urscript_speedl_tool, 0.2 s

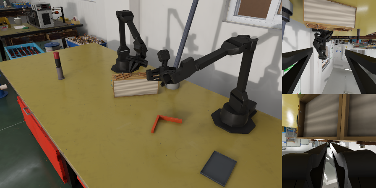R -61 523 1191, -41 37 -83, 91 12 -39, 6. L 66 426 955, -39 28 88, -91 -2 -41, 66. Camera 664, 0 50 86, 100 -1 0

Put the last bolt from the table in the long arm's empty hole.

speedl(in_tool([0.000, 0.000, 0.000, 0.00, 0.00, 0.00]), a=5) # right
rq_move(242) # right
speedl(in_tool([0.000, 0.000, 0.000, 0.00, 0.00, 0.00]), a=5) # left
rq_move(0) # left
